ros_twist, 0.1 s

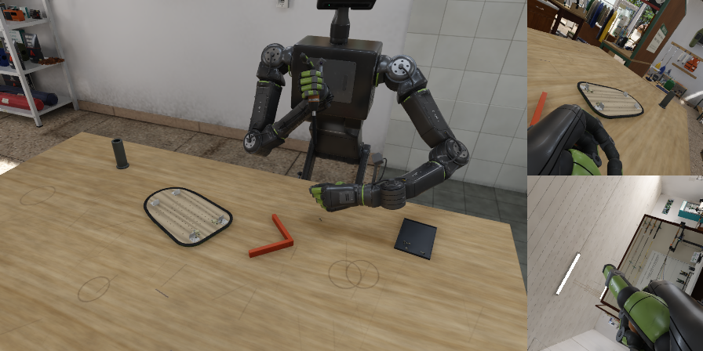R 365 39 431, 60 64 47, 62 -75 22, 0, tips 66 95 80, 21 32 67, 6 29 60, -11 27 59, -29 44 73. L 435 60 113, -56 -75 -36, -78 62 -7, 0, tips 18 -41 105, 19 -53 107, 7 -44 66, -10 -41 59, -22 -41 54. Base. Camera 1330 255 728, -78 -32 -54, -38 93 0

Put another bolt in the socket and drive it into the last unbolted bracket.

right_twist: {linear: {x: 0.000, y: 0.000, z: 0.000}, angular: {x: 0.00, y: 0.00, z: 0.00}}
right_gripper: {position: 0.000}
right_thumb: {thumb_x: 0.000, thumb_y: 0.000, thumb_z: 0.000}
right_index: {index_x: 0.000, index_y: 0.000, index_z: 0.000}
right_middle: {middle_x: 0.000, middle_y: 0.000, middle_z: 0.000}
right_ring: {ring_x: 0.000, ring_y: 0.000, ring_z: 0.000}
right_little: {little_x: 0.000, little_y: 0.000, little_z: 0.000}
left_twist: {linear: {x: 0.000, y: 0.000, z: 0.000}, angular: {x: 0.00, y: 0.00, z: 0.00}}
left_gripper: {position: 0.000}
left_thumb: {thumb_x: 0.000, thumb_y: 0.000, thumb_z: 0.000}
left_index: {index_x: 0.000, index_y: 0.000, index_z: 0.000}
left_middle: {middle_x: 0.000, middle_y: 0.000, middle_z: 0.000}
left_ring: {ring_x: 0.000, ring_y: 0.000, ring_z: 0.000}
left_little: {little_x: 0.000, little_y: 0.000, little_z: 0.000}
cmd_vel: {linear: {x: 0.000, y: 0.000}, angular: {z: 0.00}}
